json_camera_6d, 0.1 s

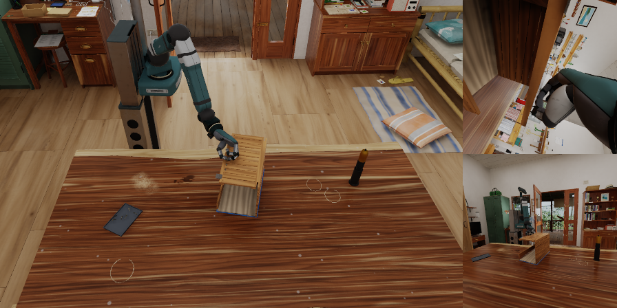R -15 30 1523, -8 94 -34, 99 3 -16, 0, tips 17 39 106, 19 52 108, 6 43 72. Base. Camera 1282, 1 -73 -69
{"arm": {"position": [-0.015, 0.030, 1.523], "rotation": [0.135, 0.353, 0.926, 0.987, 0.031, -0.156], "gripper": 0.000, "thumb": [0.017, 0.039, 0.106], "index": [0.019, 0.052, 0.108], "middle": [0.006, 0.043, 0.072]}, "base": [0.000, 0.000, 0.000]}

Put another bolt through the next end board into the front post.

{"arm": {"position": [-0.015, 0.030, 1.524], "rotation": [0.135, 0.352, 0.926, 0.987, 0.032, -0.157], "gripper": 0.000, "thumb": [0.018, 0.039, 0.105], "index": [0.019, 0.051, 0.108], "middle": [0.006, 0.043, 0.072]}, "base": [0.000, 0.000, 0.000]}
